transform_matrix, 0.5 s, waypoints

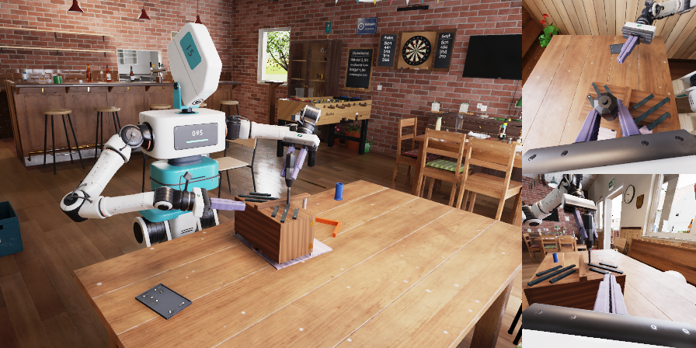R 482 -33 985, 42 89 -17, 89 -44 -10, 2. L 494 180 1064, 15 -56 -82, -97 -26 0, 34. Base. Camera 1385 -744 1457, -72 63 -30, 65 76 4
right matrix: 0.169 0.890 0.423 0.482 0.112 -0.444 0.889 -0.033 0.979 -0.103 -0.175 0.985; gripper: 0.002
left matrix: 0.215 -0.965 0.148 0.494 -0.790 -0.261 -0.555 0.180 0.575 0.003 -0.818 1.064; gripper: 0.034
base: 0.000 0.000 0.000

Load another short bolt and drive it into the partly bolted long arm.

right matrix: 0.050 0.905 0.422 0.481 0.096 -0.425 0.900 -0.021 0.994 -0.005 -0.109 0.992; gripper: 0.000
left matrix: 0.215 -0.966 0.145 0.494 -0.789 -0.260 -0.556 0.180 0.575 0.005 -0.818 1.058; gripper: 0.024
